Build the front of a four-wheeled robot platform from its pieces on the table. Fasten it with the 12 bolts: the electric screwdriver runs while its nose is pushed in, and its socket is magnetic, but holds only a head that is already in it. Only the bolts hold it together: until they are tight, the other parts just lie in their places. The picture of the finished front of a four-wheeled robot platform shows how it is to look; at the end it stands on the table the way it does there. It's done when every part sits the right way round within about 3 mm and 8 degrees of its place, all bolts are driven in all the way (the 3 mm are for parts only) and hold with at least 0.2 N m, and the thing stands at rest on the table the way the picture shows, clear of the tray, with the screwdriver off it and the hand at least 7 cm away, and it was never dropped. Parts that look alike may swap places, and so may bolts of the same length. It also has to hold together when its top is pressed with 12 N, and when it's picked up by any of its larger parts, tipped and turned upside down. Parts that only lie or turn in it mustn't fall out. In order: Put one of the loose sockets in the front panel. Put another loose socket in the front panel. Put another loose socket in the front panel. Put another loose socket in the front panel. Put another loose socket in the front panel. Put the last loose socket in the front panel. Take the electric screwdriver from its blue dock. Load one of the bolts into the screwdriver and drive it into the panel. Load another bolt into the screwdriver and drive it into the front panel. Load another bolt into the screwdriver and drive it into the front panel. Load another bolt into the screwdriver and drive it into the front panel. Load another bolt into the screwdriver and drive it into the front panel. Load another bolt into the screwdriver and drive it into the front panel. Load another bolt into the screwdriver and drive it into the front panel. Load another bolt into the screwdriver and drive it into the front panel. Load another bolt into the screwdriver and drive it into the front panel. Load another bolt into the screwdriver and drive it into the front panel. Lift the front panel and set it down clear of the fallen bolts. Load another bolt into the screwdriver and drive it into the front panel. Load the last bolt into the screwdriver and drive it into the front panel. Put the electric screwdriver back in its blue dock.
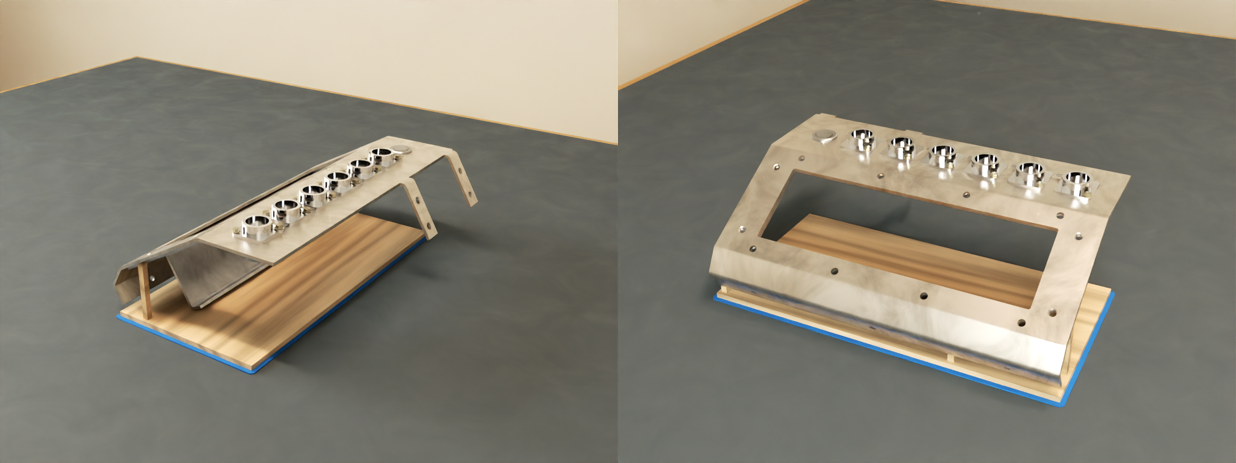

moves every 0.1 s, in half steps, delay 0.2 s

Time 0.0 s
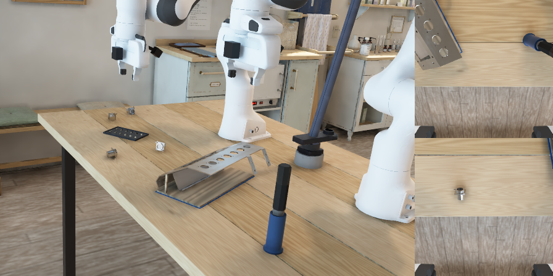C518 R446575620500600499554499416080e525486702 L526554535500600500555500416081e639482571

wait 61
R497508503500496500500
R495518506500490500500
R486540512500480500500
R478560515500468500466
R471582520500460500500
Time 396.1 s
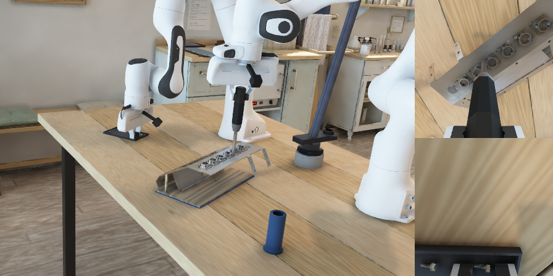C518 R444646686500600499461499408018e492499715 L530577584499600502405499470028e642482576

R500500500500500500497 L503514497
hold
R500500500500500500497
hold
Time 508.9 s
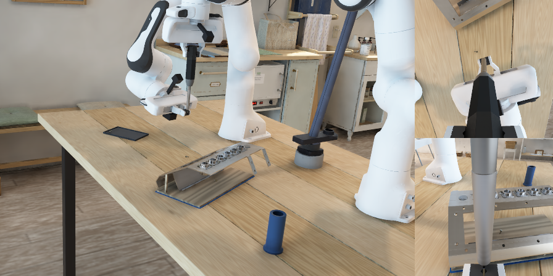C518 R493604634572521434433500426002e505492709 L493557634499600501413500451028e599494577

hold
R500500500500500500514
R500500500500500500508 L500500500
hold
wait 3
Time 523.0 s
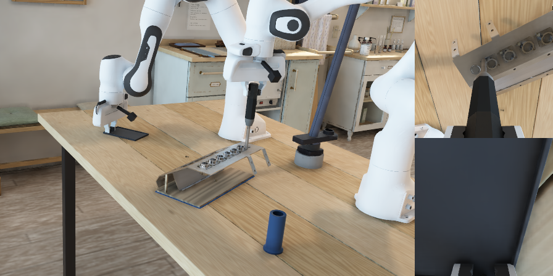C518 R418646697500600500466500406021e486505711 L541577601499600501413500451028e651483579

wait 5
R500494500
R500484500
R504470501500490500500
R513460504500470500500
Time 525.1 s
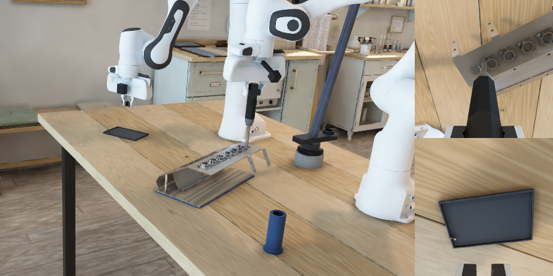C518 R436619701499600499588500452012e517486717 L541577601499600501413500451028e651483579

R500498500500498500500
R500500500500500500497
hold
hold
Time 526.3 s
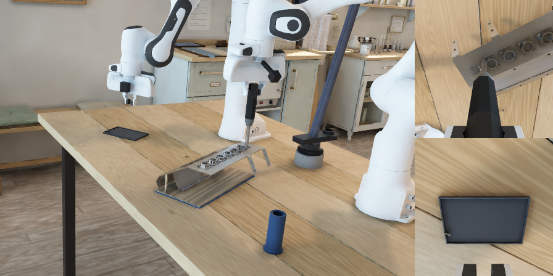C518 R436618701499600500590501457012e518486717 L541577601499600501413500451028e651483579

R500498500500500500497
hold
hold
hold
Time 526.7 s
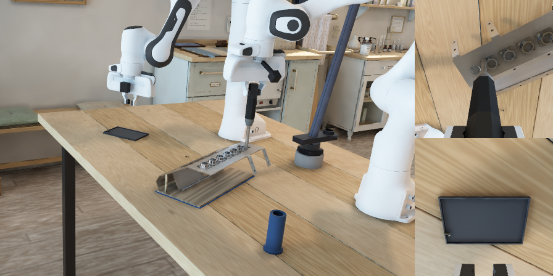C518 R436618701499600500590501457012e518486717 L541577601499600501413500451028e651483579

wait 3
R500500500500500500503
hold
hold
R500500500500500500497
hold
hold
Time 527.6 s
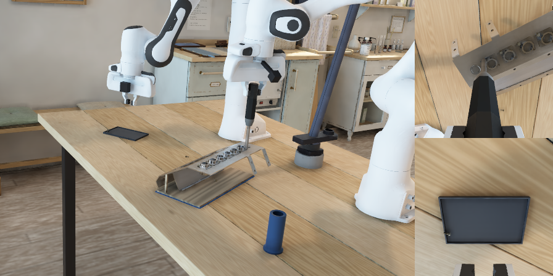C518 R436618701499600500590501457015e518486717 L541577601499600501413500451028e651483579

hold
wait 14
R499502499
R496504499500490500500 L503502500
R491508498501476499500 L503486500
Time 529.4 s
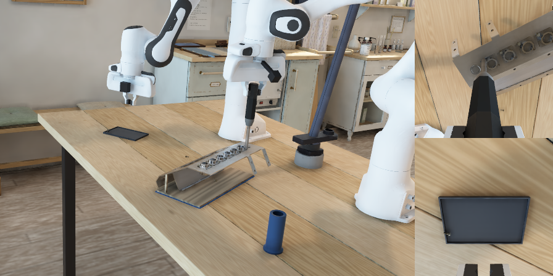C518 R436618701499600500590501457010e517486717 L541577601499600501413500451028e651483579

R480514495501452499500 L497464506
R471522493500430500500 L488448510
R466528493500416500500 L460442529
R461530492500410500500e446524526 L434452545
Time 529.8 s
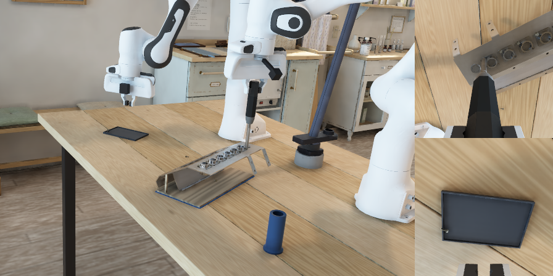C518 R433620700500600500598500482010e512488719 L540572602499600501413500451028e653484579

R463530490500408500500 L416460559
R463530490499408501500 L412460563
R463530490497408500500 L411462565
R464532492499410499500 L411462562
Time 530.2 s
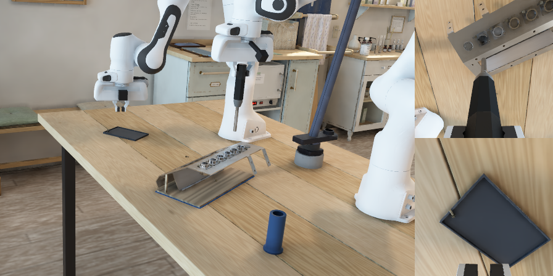C518 R426627698500600501588500548010e501493724 L526562611500600500413500451028e636482578

R470544494500430500500 L410462559
R480556495499454501500 L412460560
R491556498499478501500 L415462557
R497542497 L421468553
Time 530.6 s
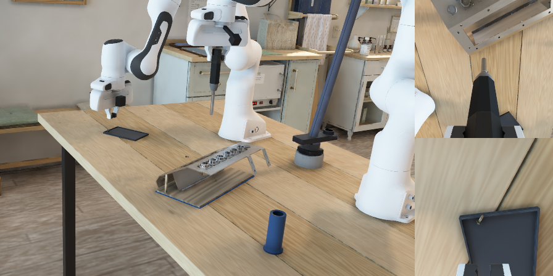C518 R419633697500600500550500587010e493499727 L510555623500600500413500451028e620485576

R499522499 L446490535
R500508500500502500500 L474512519
L493514507
L499504501501500501500
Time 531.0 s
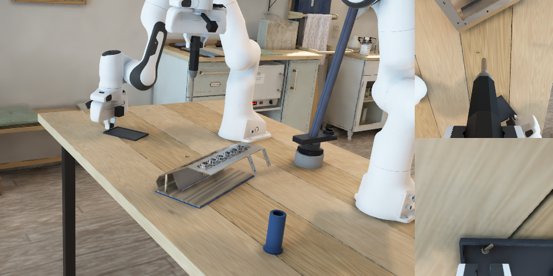C518 R418642696500600500541500591010e486505728 L494550633500600500413500451028e601493577

hold
hold
hold
R500500500
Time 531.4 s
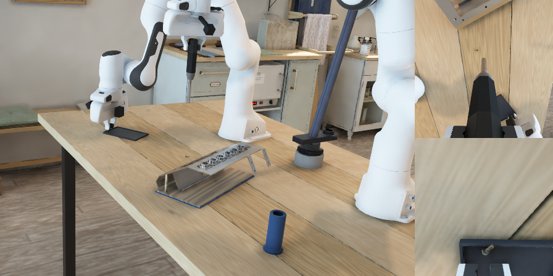C518 R418642696500600500541500591010e486505728 L493552634499600501413500451028e600493577

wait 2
R500500500500498500500
R501502501500492500500
R503502500500484500500
R506504500500480500500
R507504498500478500500
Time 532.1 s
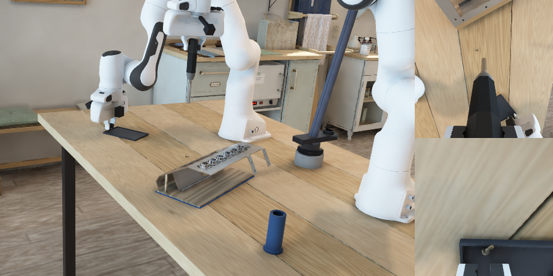C518 R418642696499600500539500592010e486505729 L493552634499600501413500451028e600493577

R507506498500480500500
R504504498500486500500
hold
R501500501500498500500
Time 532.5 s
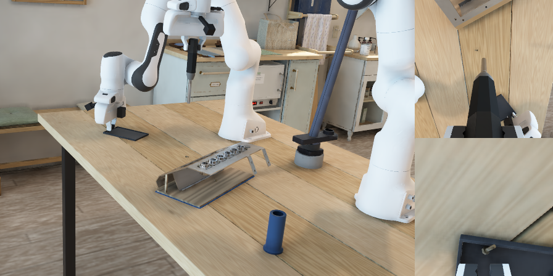C518 R419643696499600500524500597010e486505730 L493552634499600501413500451028e600493577

hold
hold
hold
hold
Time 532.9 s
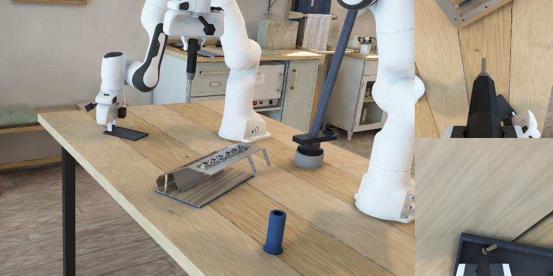C518 R419644696499600500521500598010e486506730 L493552634499600501413500451028e600493577

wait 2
R500502500
hold
R500502500
R500502500
R501504499499500499500
R501506499
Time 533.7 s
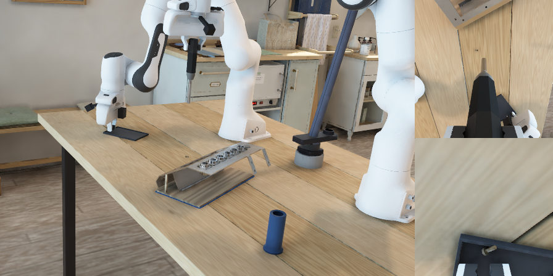C518 R419644696499600500522500598010e485506730 L493552634499600501413500451028e600493577

hold
R500504500
hold
R500502500
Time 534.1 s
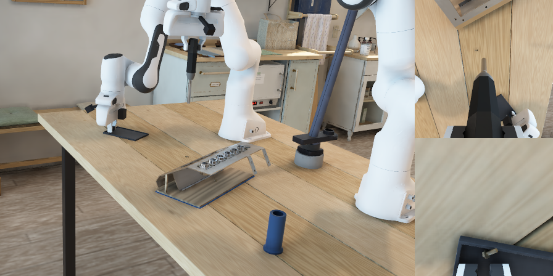C518 R420645696500600499522501598010e485506730 L493552634499600501413500451028e600493577

hold
hold
R500502500
hold
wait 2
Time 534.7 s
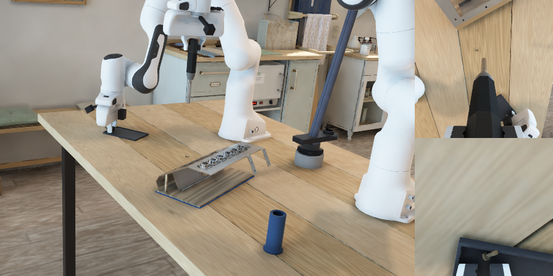C518 R420645696500600499522501598010e484507730 L493552634499600501413500451028e600493577

R499500501
hold
hold
hold
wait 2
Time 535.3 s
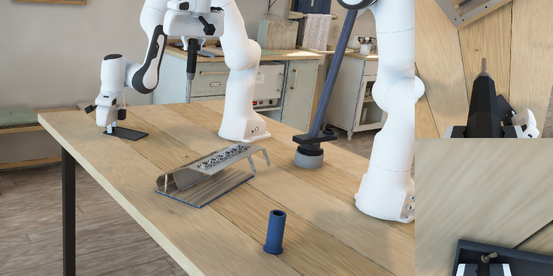C518 R419646696500600499522501598010e484507730 L493552634499600501413500451028e600493577

hold
hold
hold
hold
R500502500
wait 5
R500500500500500500490
hold
hold
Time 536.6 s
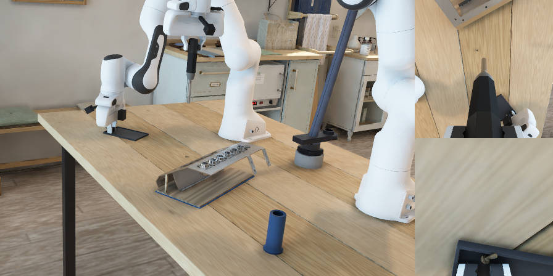C518 R419646696500600499522501598010e484507730 L493552634499600501413500451028e600493577

hold
hold
hold
hold
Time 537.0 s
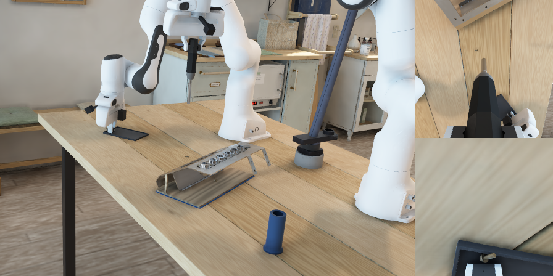C518 R419646696500600499521501598000e484507730 L493552634499600501413500451028e600493577

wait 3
R500500500500500500514
R500500500500500500510
hold
hold
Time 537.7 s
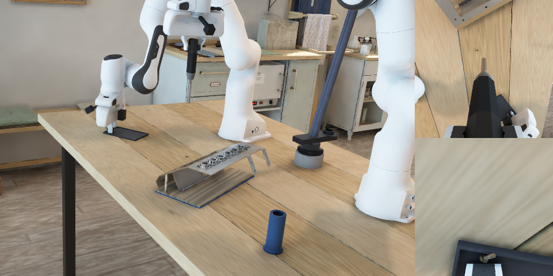C518 R419646696500600499521501598009e484507730 L493552634499600501413500451028e600493577

hold
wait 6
R501492499
R501480499500502500500
R504468501500518500500
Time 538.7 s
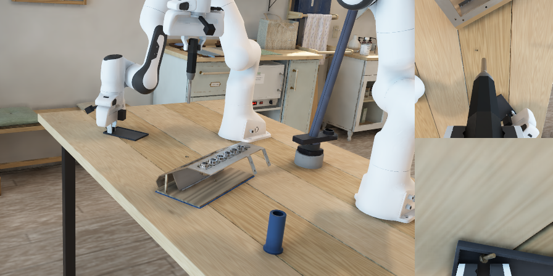C518 R420646696500600499522501598010e484507730 L493552634499600501413500451028e600493577

R511462502500540500500
R519458503500560500500
R524460506500574500500
R527462509500582500500
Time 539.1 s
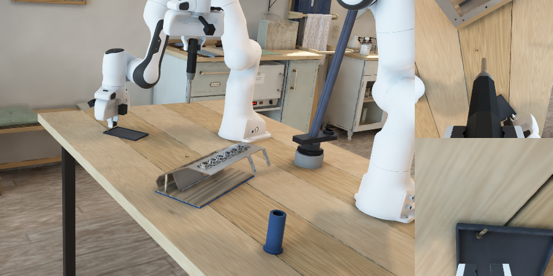C518 R421639696499600499541501591010e489503729 L493552634499600501413500451028e600493577

R529462510500584500500
R527462509501584499500
R529462507501584499500
R527462506501582499500
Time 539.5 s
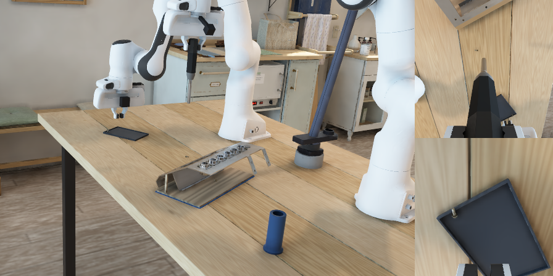C518 R427631698499600499586502551010e498495724 L493552634499600501413500451028e600493577

R526464507500582500500
R524468509500578500500
R524468506501570499500
R519474503501552499500
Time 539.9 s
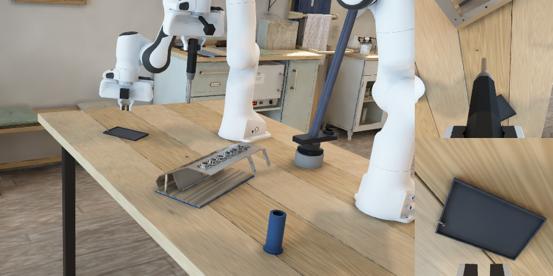C518 R433623700499600499600501491010e509489720 L493552634499600501413500451028e600493577

R510484501500532500500
R504494501500516500500
hold
hold
